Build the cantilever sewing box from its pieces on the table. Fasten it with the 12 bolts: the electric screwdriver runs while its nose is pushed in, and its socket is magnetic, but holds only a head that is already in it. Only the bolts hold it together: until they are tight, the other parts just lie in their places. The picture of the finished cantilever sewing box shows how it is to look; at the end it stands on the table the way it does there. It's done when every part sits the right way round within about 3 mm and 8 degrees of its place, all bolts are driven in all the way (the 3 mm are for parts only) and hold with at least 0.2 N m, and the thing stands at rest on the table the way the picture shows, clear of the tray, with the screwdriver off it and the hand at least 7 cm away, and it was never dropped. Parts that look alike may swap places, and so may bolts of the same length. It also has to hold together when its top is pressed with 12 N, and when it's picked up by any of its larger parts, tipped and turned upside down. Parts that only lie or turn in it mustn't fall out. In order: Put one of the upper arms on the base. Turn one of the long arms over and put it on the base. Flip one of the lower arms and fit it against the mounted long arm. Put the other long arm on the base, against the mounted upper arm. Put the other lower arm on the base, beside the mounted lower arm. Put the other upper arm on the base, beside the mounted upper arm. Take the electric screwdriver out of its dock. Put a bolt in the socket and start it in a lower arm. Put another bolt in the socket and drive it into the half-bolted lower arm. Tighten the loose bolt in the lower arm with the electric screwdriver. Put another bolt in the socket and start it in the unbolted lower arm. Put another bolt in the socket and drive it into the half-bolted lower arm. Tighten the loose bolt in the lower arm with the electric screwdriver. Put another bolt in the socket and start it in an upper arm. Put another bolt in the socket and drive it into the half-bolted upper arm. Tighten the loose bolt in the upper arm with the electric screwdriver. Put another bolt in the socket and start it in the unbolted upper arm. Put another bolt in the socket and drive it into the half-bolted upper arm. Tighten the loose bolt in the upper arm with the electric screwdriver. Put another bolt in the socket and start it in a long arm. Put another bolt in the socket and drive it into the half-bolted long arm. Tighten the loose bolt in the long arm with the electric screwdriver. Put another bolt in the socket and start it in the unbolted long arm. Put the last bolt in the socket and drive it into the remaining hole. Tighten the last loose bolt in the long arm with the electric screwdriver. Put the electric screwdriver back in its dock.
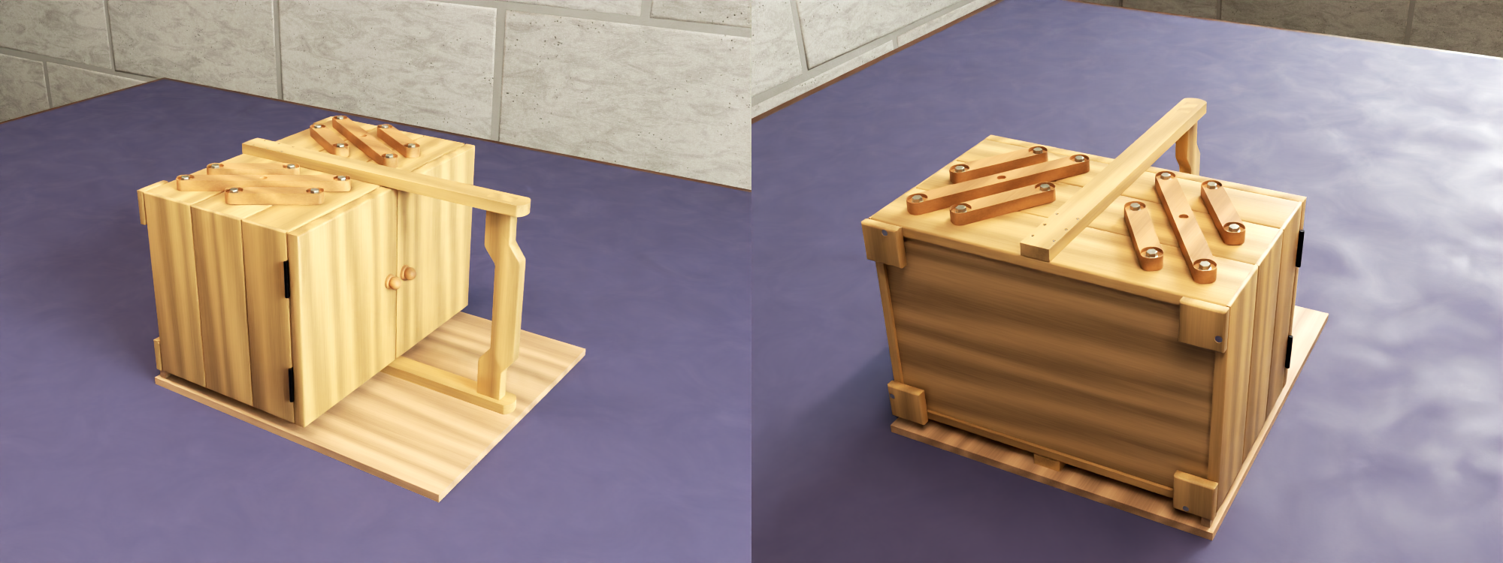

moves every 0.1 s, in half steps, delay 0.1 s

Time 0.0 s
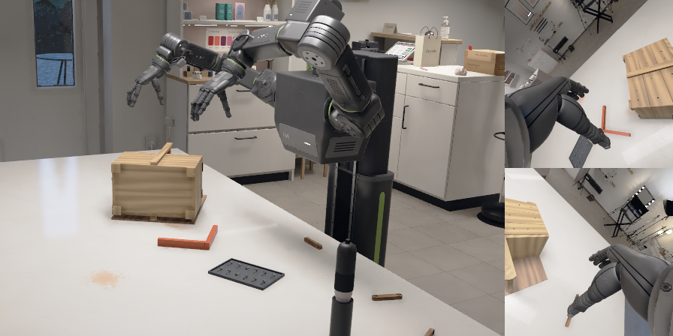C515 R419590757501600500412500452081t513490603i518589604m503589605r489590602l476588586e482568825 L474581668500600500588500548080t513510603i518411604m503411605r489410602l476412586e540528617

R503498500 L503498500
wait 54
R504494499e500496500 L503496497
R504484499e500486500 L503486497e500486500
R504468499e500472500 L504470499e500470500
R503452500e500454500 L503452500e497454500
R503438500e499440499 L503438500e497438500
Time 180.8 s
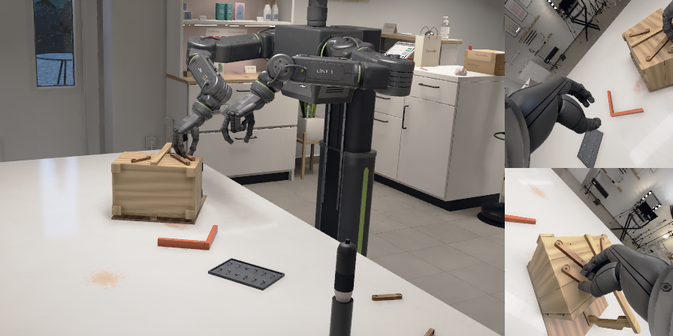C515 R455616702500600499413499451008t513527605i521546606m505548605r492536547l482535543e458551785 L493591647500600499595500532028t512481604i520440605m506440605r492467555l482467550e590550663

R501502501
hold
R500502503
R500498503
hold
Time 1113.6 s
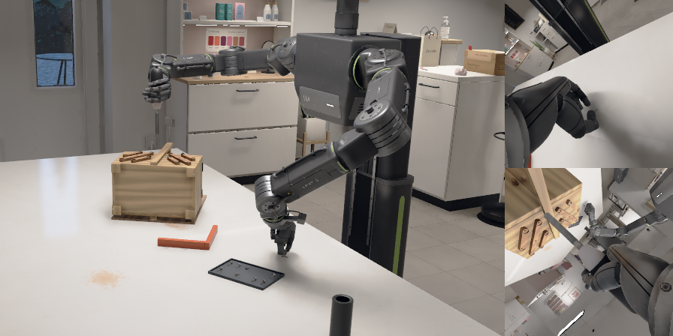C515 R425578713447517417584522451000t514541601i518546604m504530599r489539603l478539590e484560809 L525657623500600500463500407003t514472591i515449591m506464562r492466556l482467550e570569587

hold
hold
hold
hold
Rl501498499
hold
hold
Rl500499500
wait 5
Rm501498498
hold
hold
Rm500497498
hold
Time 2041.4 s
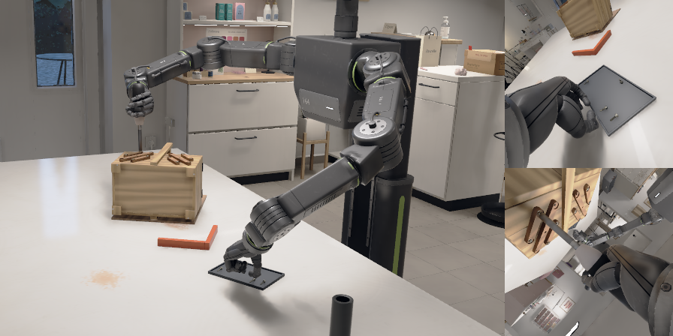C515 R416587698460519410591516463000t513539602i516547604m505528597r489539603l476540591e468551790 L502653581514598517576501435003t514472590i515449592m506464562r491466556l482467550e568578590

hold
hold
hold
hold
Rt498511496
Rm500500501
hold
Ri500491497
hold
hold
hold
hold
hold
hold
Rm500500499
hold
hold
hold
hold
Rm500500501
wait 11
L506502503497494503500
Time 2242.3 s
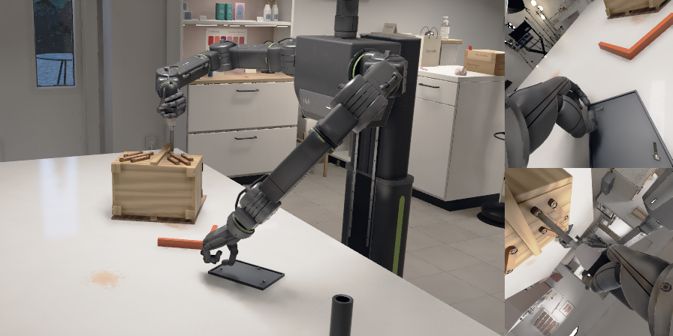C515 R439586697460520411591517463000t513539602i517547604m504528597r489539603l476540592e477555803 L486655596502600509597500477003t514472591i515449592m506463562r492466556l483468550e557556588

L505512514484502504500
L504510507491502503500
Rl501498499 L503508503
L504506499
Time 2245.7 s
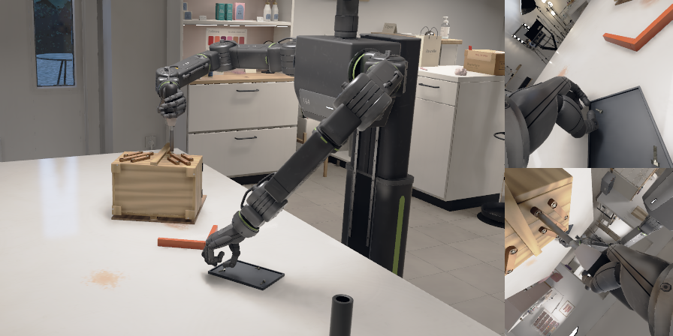C515 R439586697460520411591517463000t513539602i517547604m505528597r489539603l476540591e477555803 L484655594495600501600505492003t514472591i515449592m506463562r492466556l483468550e558556587

L472488496507454510500
L475490494507452510500e490508504
L478492494505450509500e497516503
Rl501498499 L482494495505450506500e503524500
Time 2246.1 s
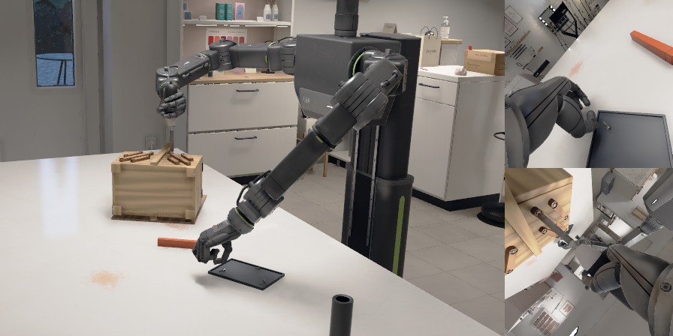C515 R439586697460520411591517463000t513539602i517547604m505528597r489539603l476540591e477555803 L479653593489599503598510519003t514472591i515449592m506463562r492466556l483468550e557556588

L487494495505452506500
L493496493506452503500e511534500
Ri499490496 L497496494506452503500e514536500
Rl500499500 L504498493506450500500
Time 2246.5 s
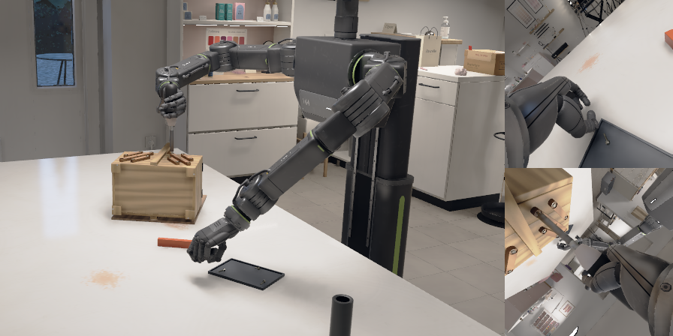C515 R439586697460520411591517463000t513539602i517547604m505528597r489539603l477539591e477555803 L477652592486599503588511546003t514472591i515449592m506463562r492466556l483468550e559561588

L509500495504450499500
Ri500491497 L510498496504450499500
L516500499503452497500
L520500501504452496500
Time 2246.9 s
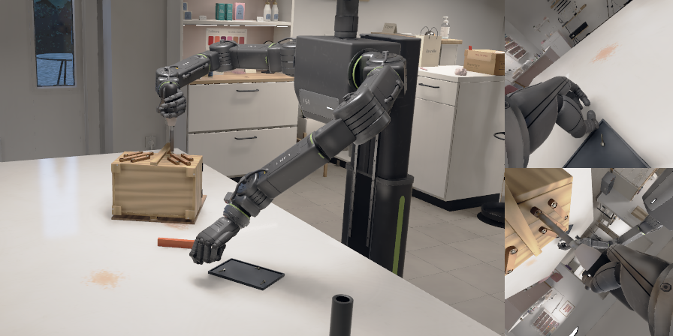C515 R439586697460520411591517463000t513539602i517547604m505528597r489539603l476540591e477555803 L478652591486599502572508569003t514472591i515449592m506463562r492466556l483468550e559564588

L527502502503452494500
L531502504503452492500
L535502505502452490500
L538500508502452487500
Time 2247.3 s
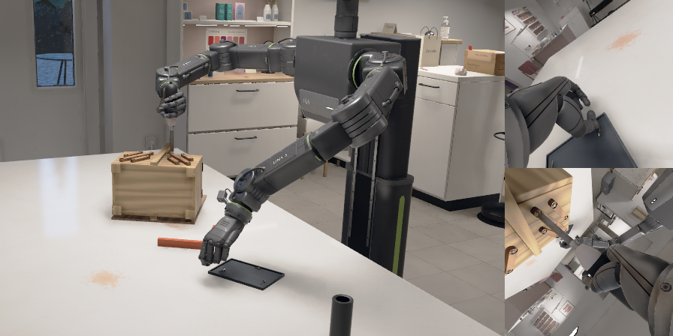C515 R439586697460520411591517463000t513539602i517547604m505528597r489539603l476540591e477555803 L483653591490599501551505586003t514472591i515449592m506463562r492466556l483468550e557566589

L542500512500454486500e479502509
Rl500498499 L541500514500458486500
L536500512500464489500e477494508
L528500509499474490500
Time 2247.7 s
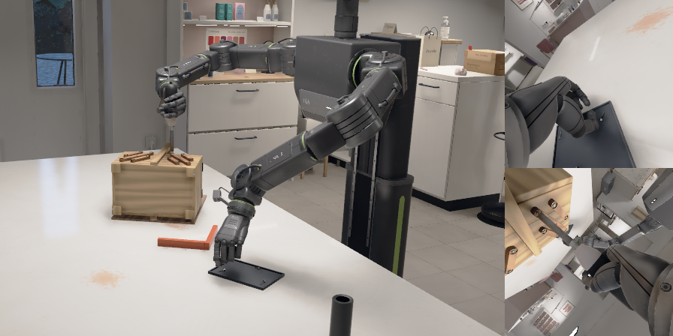C515 R439586697460520411591517463000t513539602i517547604m505528597r489539603l477539591e477555803 L489653593497600500529501596003t514472591i515449592m506463562r492466556l483468550e555566590

Rl499499500 L520500506500482492500
L511498503
hold
hold
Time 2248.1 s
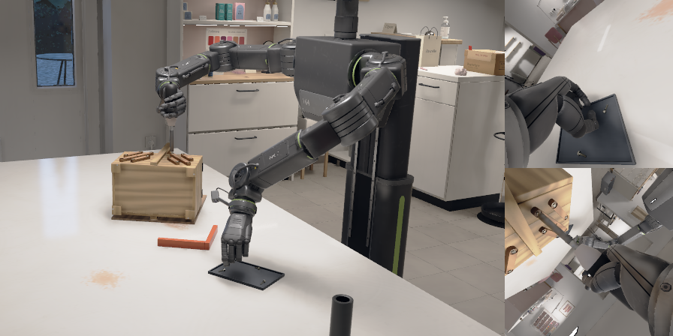C515 R439586697460520411591517463000t513539602i517547604m505528597r489539603l476540591e477555803 L491653594501600500521500598003t514472591i515449592m506463562r492466556l483468550e553565591

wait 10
Rl500498499
hold
hold
Rl500499500
hold
hold
hold
hold
hold
Rm500499500
Ri500490496
hold
hold
Rt499511496i500491497
hold
hold
hold
hold
hold
hold
L501498499500502503500
L499498499500504503500
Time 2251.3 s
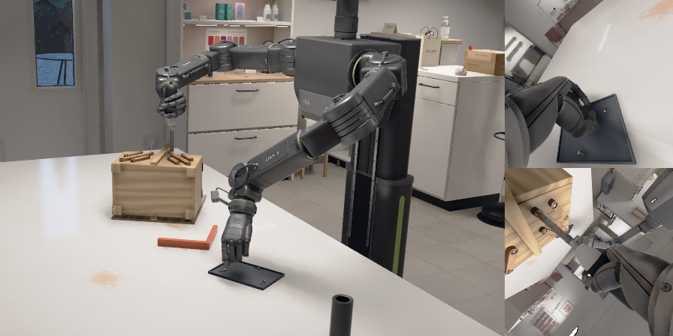C515 R439586697460520411591517463000t513539602i517547604m505528597r489539603l476540591e477555803 L491653594500600500521500598003t514472591i515449592m506463562r492466556l483468550e553565591

L494498500500510506500
L486498500501518510500
L477496499500526514500
L470496498501534518500
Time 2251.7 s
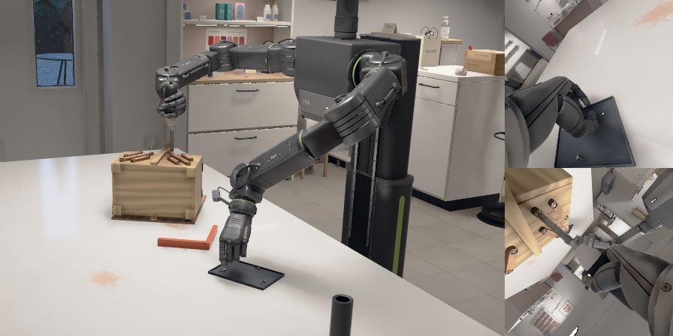C515 R439586697460520411591517463000t513539602i517547604m505528597r489539603l476540591e477555803 L489653594496600500529501596003t514472591i515449592m506463562r492466556l483468550e555565590

L466496499501540521500
L465496498501542521500
L466494499499544520500e517498495
L467494501497546520500
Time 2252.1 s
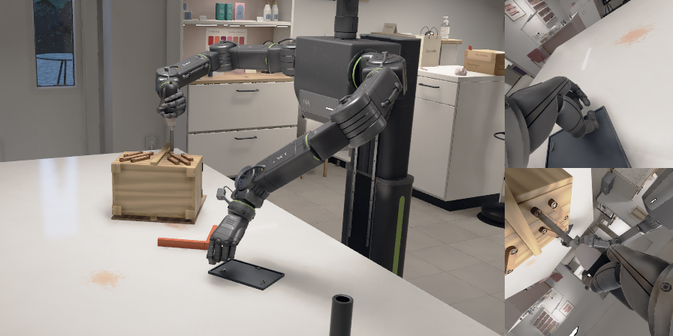C515 R439586697460520411591517463000t513539602i517547604m505528597r489539603l476540591e477555803 L483652594485599502550505587003t514472591i515449592m506463562r492466556l483468550e558565589

L470492501497546520500
L474494502495546518500
L476492504495546515500
L476492504494548514500e510500496
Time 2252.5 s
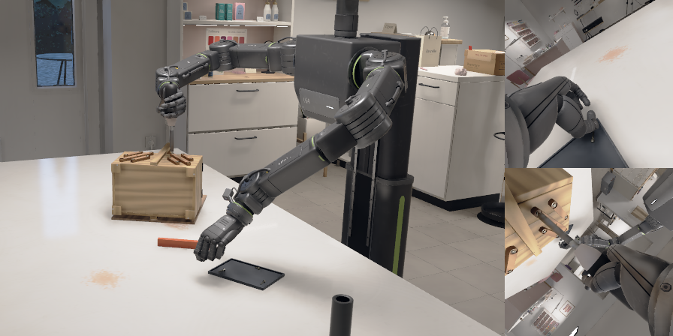C515 R439586697460520411591517463000t513539602i517547604m505528597r489539603l476540591e477554803 L477651594477597505569513571003t514472591i515449592m506463562r492466556l483468550e561566588

L479490504491548514500
L482492504490548512500
L486494505491546511500
L486494505490546510500
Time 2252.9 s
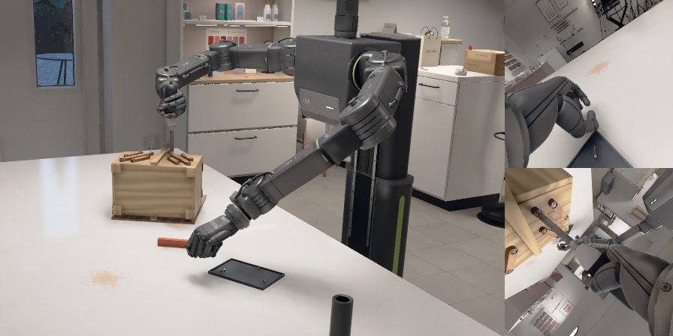C515 R439586697460520411591517463000t513539602i517547604m505528597r489539603l476540591e477555803 L473650595472596507585521549003t514472591i515449592m506463562r492466556l483468550e563566588

L489494505488546508500
L491494505487548507500
L493496507487548507500
Rm500499499 L494496505487548507500
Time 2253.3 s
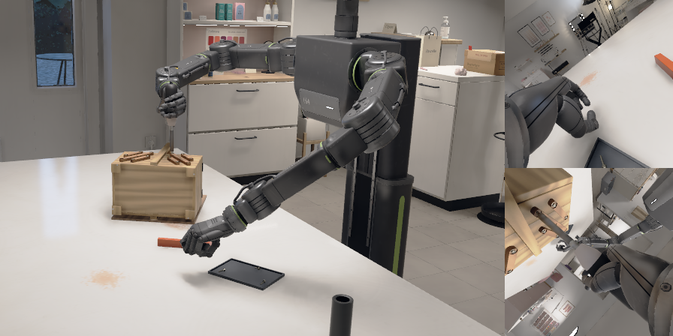C515 R439586697460520411591517463000t513539602i517547604m505528597r489539603l476540591e477555803 L471649596470595508593527523003t514472591i515449592m506463562r492466556l483468550e564568588

L497498506487546504500
L500498506486546502500
L503498506487546501500
L504500504486546500500
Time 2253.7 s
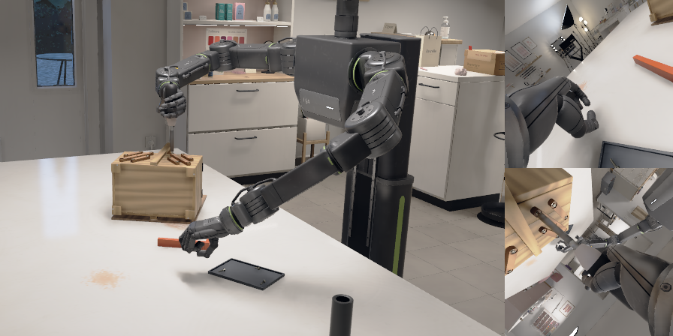C515 R439586697460520411591517463000t513539602i517547604m505528597r489539603l476540591e477555803 L470649597471595509595529495003t514472591i515449592m506463562r492466556l483468550e566571588

L506500503486546500500
L508502503486546500500e496522507
L508502503487546498500
Rl501498499 L513504502487548495500
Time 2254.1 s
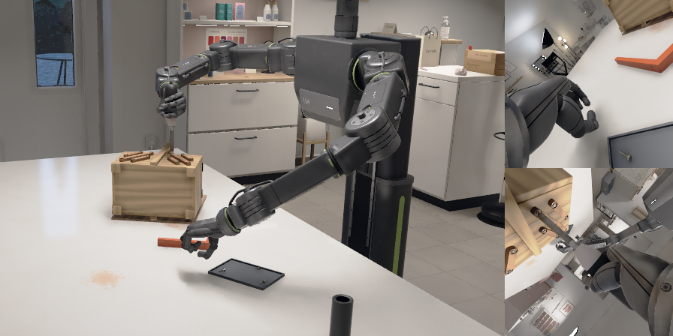C515 R439586697460520411591517463000t513539602i517547604m505528597r489539603l476540591e477555803 L471650597474596508591527469003t514472591i515449592m506463562r492466556l483468550e566574589

L514504500486548494500
L516504499486546494500
Rl500499500 L516504499487546493500
L518504499486546491500
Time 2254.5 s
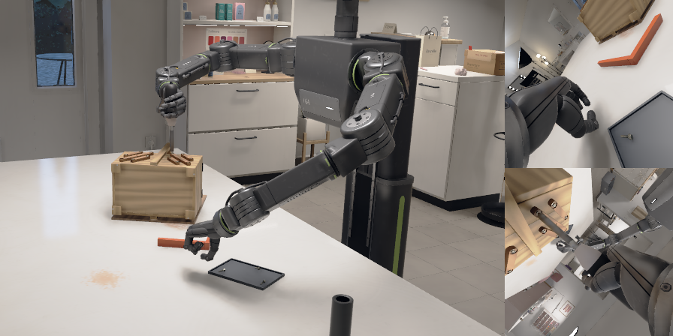C515 R439586697460520411591517463000t513539602i517547604m505528597r489539603l477539591e477555803 L474651597479598507580521444003t514472591i515449592m506463562r492466556l483468550e562575590

L521504496488546490500
L523504495488546487500
L524502494489546486500
L526502492491546484500
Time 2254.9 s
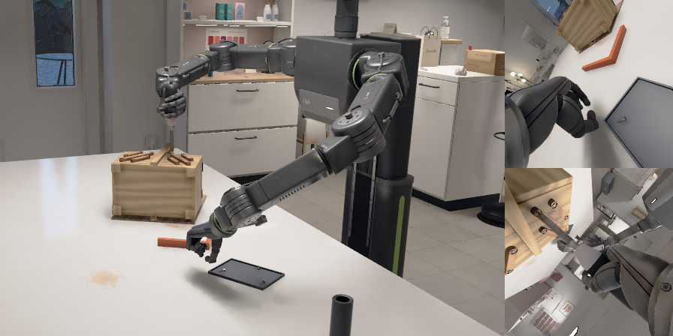C515 R439586697460520411591517463000t513539602i517547604m505528597r489539603l476540591e477555803 L477652596487599505563512423003t514472591i515449592m506463562r492466556l483468550e557574592

L527502491491544484500
L526504492491540484500
L521502494492534486500
L517502495495526489500
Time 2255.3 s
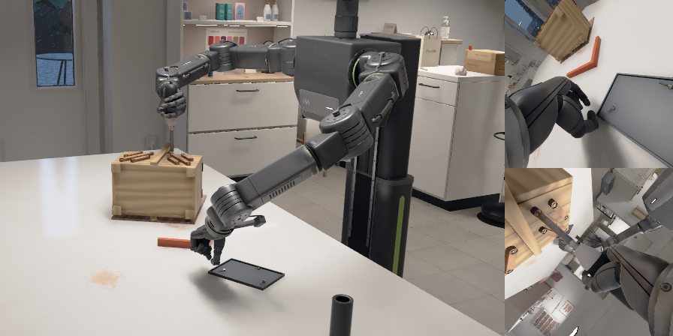C515 R439586697460520411591517463000t513539602i517547604m505528597r489539603l476540591e477555803 L481653595496600501544503410003t514472591i515449592m506463562r492466556l483468550e551574594

L513500499497518491500
L508500500
hold
hold
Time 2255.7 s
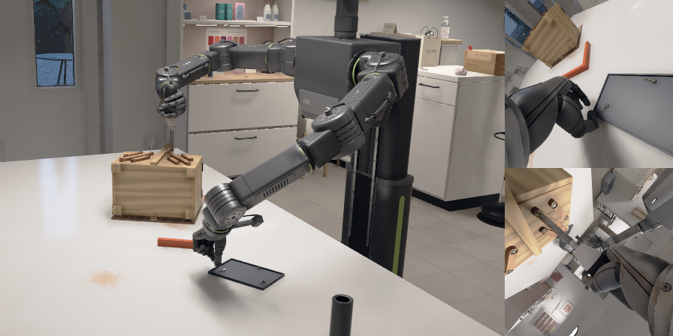C515 R439586697460520411591517463000t513539602i517547604m505528597r489539603l476540591e477555803 L483653594500600501537501407003t514472591i515449592m506463562r492466556l483468550e548574596

hold
L503498500
hold
Ri499490496
hold
hold
Ri501491497
Ri501492497
hold
Ri500491497
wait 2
Ri499490497
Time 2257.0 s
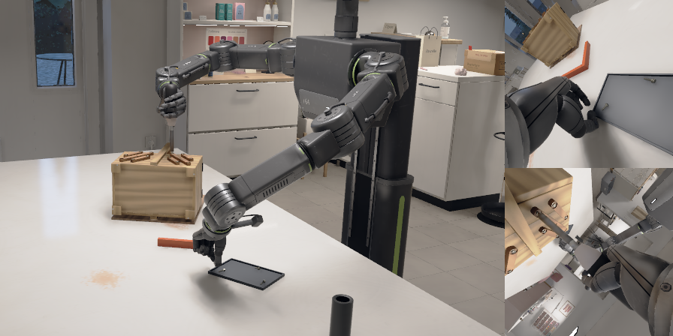C515 R439586697460520411591517463000t514539602i517547605m505528597r489539603l476540591e477555803 L483653594500600501537500407003t514472591i515449592m506463562r492466556l483468550e548574596

Ri499490496
hold
hold
Ri500491497
hold
hold
hold
hold
hold
hold
hold
hold
Rt498511496
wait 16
Rl500499500
hold
hold
hold
hold
hold
Rm501500500
Rl501498499 Lt500499500i500501500
Rm500499499 L504500502499498501500t500498499i500502499
Rm500498498 L507500502499494501500t501496498i501504498m500500498r500500498l500500498
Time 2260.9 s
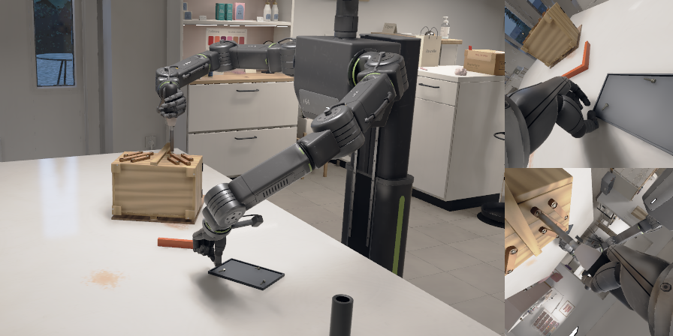C515 R439586697460520411591517463000t513539602i517547604m505528597r489539603l476540591e477555803 L483653594500600500537500407002t514471591i515449591m506463562r492466556l483468550e548574596

L510502502500488500500t501495498i501505498m500500497
Rm500499499 L514504503500482500500t501496498r500500497l501500498
L517508503500480500500t500497499i500503499m500500497l501500498
L517508503500478500500r500500498
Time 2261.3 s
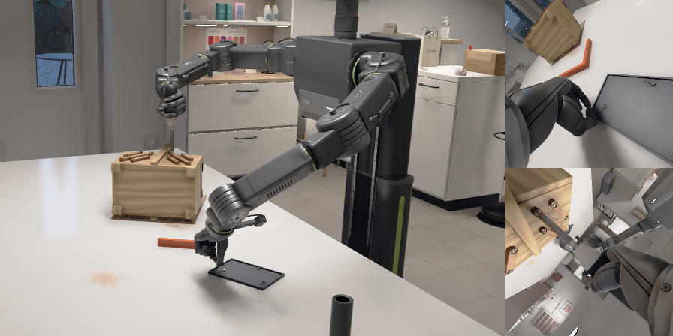C515 R439586697460520411591517463000t513539602i517547604m505528597r489539603l477540591e477555803 L484654595500600500545500411000t515466588i516454589m506463559r492466553l483468548e552573594

L514508503500480500500t500498500i500502500m500500497r500500498l500500498
L513508502500482500500t500497500i500502500r500500498l500500498
Rm500499500 L510510502501488501500t500497499i500503499m500500497r500500498l500500498
L507512502501492501500t500497499r500500498l500500498
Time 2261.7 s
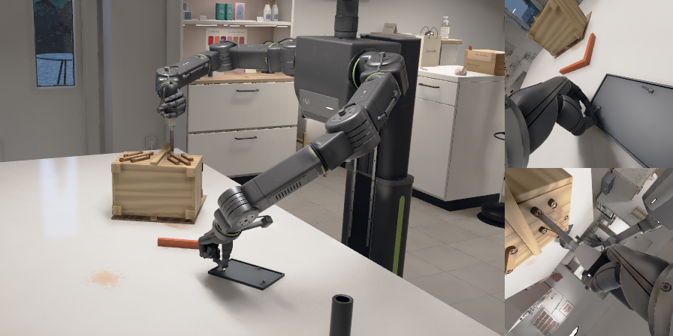C515 R439586697460520411591517463000t513539602i517547604m505528597r489539603l477540591e477555803 L486656595500600500554500416000t515465589i516455590m506463556r492466551l483467545e556573592

L504510502t501497499i501503499m500500498r499500498l500499498
L504508502m500499498
L506506503r500499499
Rl500499500 L510502505t500496498i500504499r500499499l500499499
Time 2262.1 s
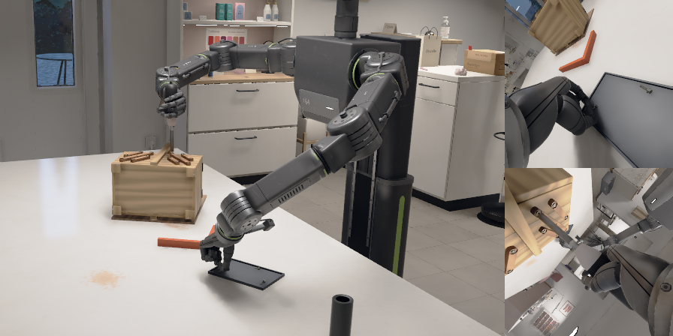C515 R439586697460520411591517463000t513538602i517547604m505528597r489539603l477540591e477555803 L486658595500600500555500417000t515465589i517456590m506462553r492466549l482466544e557574592

L513500505r500499499
L515500505r500499499
L518500505l500499500
L520500506t501495498r500499499
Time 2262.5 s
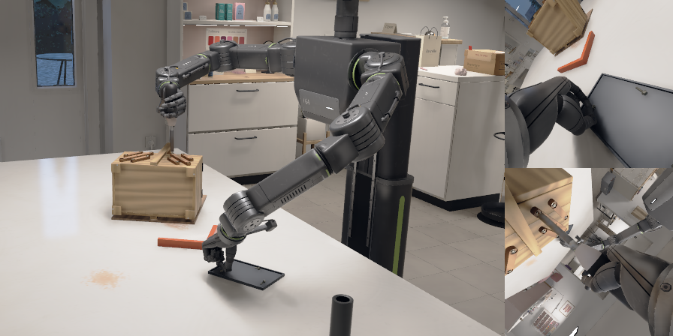C515 R439586697460520411591517463000t513538602i517547604m505528597r489539603l476540591e477555803 L488658596500600500555500417000t515465589i516456590m506462553r492465548l482465543e559574591

L518498508
L518498508i501504498r499499499
L518498508
L517500506r500499500
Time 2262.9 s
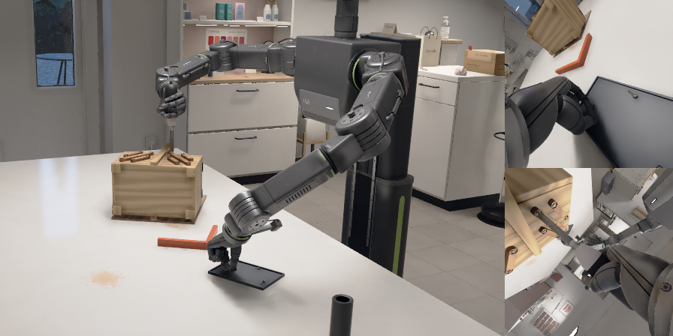C515 R439586697460520411591517463000t513538602i517547604m505528597r489539603l476540591e477555803 L491658597500600500555500417000t515465590i516456591m506462553r491464547l482465543e561573590

L514496503
L507492502
Rl501498499 L503488500
L500486500
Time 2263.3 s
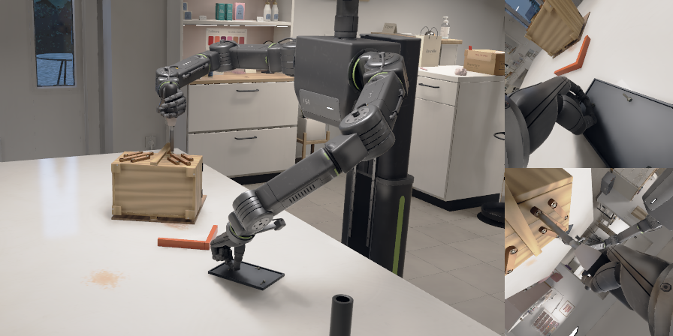C515 R439586697460520411591517463000t513538602i517547604m505528597r489539603l476540591e477555803 L492657597500600500555500417000t515465590i516456591m506462553r492464547l482465543e563572589

L500488500
hold
hold
hold
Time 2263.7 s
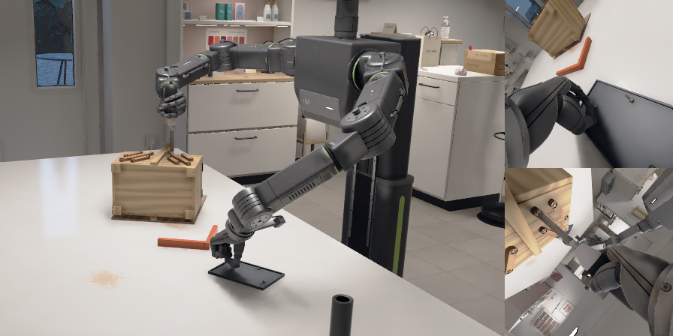C515 R439586697460520411591517463000t513538602i517547604m505528597r489539603l476540591e477555803 L492656597500600500555500417000t515465590i516456591m506462553r492464547l482465543e563571589

hold
hold
Rl500499500
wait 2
L501496501
L501492501
L500488500501496499500t500496498
L500486497503492494500t500495497
L500486494506486492500t500496498m500500501
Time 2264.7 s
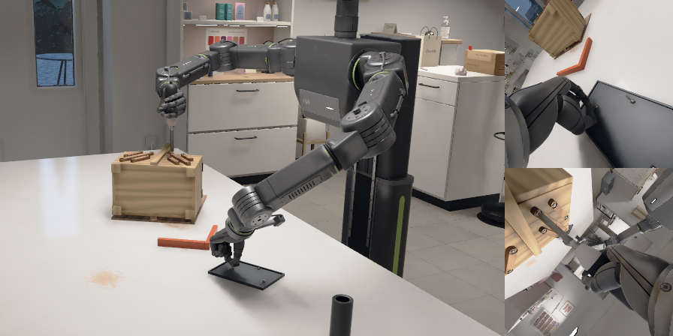C515 R439586697460520411591517463000t513538602i517547604m505528597r489539603l476540591e477555803 L492655597500600501556500417000t515465590i516456591m506462553r492464547l482465543e563570588

Rt497512495 L497488491509480489500t500499499i500500499m500501504r500500502l501501503
L495492491512474486500t500504501i499496501m500502507r500503505l501502506
L493494490515470483500t500506501i499494501m499501506r500503506l500501504
L493496490516470485500t500506501i499495501m499500505r500502505
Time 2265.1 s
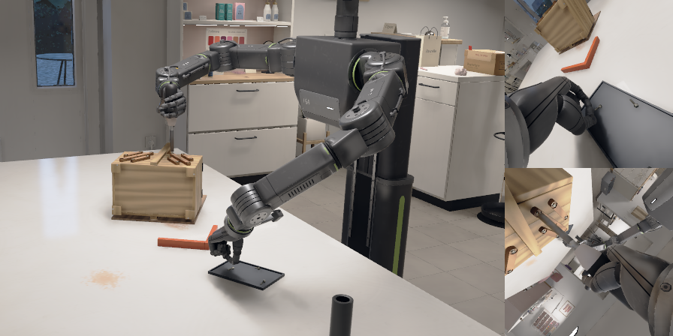C515 R439586697460520411591517463000t513539602i517547604m505528597r489539603l476540591e477555803 L491653596507600506565500424000t514466590i516454591m506464558r492465551l483467547e562570589

L495498489513472488500t500504500m500500504r500500504l500500501
L496498490512478489500i499498500m500500502r500500502
L499500493506484492500m500500501l500500501
Rm500499499 L500500497506490495500t500501500l500500501
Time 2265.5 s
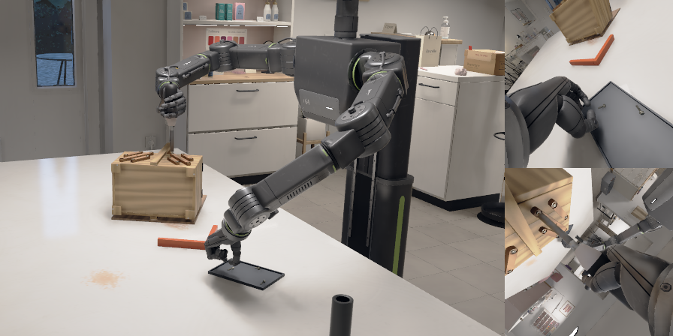C515 R439586697460520411591517463000t513539602i517547604m505528597r489539603l476540591e477555803 L490653594513598515576501435002t514471590i515449592m505464562r492466555l482467548e560571590

hold
Rt498511496 Ll500501501
hold
hold
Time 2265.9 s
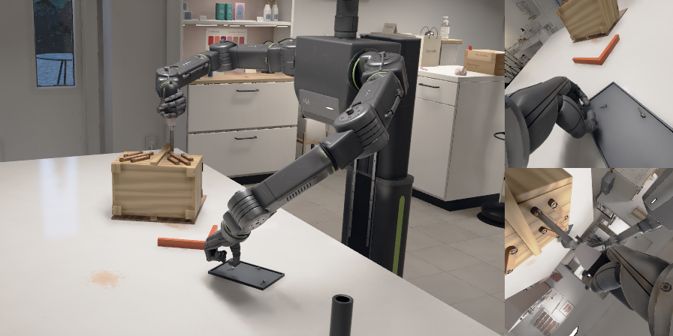C515 R439586697460520411591517463000t513539602i517547604m505528597r489539603l476540591e477555803 L490653594514597518578500437003t514472590i515449592m505464562r492467555l482467550e560571590

hold
hold
hold
Rl501498499
hold
hold
hold
Rl500499500
Rt498512495
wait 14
L503500503
L504502507500498500500
L507504510
L507506510
L507506510499498501500
